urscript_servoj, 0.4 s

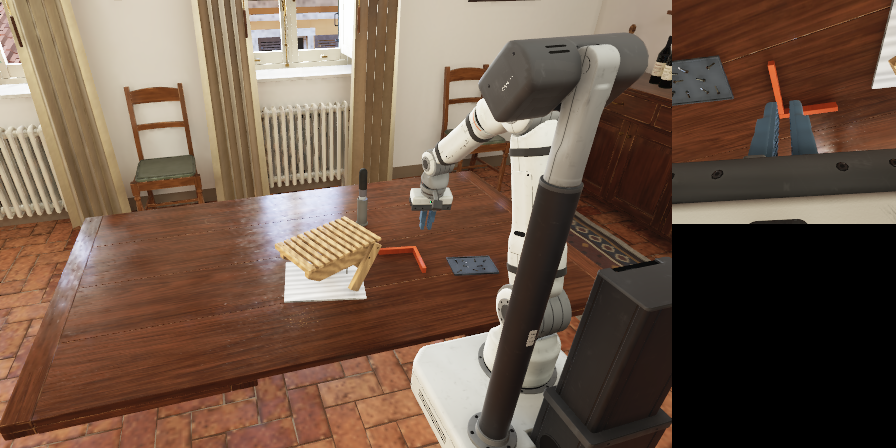R joints -2 13 120 -4 36 -161, 522 10 203, 19 -4 -98, 23 97 1, 10. Torso joints 455. Base. Camera -505 575 874, 83 -23 -50, -27 -96 0
servoj([-0.0432, 0.2198, 2.1016, -0.0775, 0.6330, -2.8101])
rq_move(232)
set_torso([0.455])
set_base([0.000, 0.000, 0.0000])

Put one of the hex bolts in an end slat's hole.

servoj([0.1813, 0.1914, 2.1406, -0.0852, 0.5849, -2.8710])
set_base([0.000, 0.000, 0.0001])
